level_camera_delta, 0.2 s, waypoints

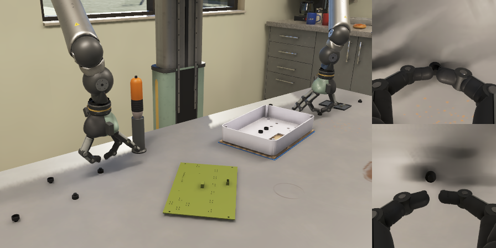R -231 473 965, -4 100 8, 75 -2 66, 10, tips 0 -15 129, 23 103 129, 0 13 131, -23 103 129. L 546 503 1473, -2 100 4, 100 2 -1, 3, tips 0 12 129, 23 -98 133, 0 -8 130, -23 -98 133. Base. Camera 514, 0 35 94, 100 -1 0

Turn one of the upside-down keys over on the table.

R500500500500500500501t500500499i500500500m500500500r500500500 L500496502485499502497t500497499i500506505m500504498r500506505 B500500500
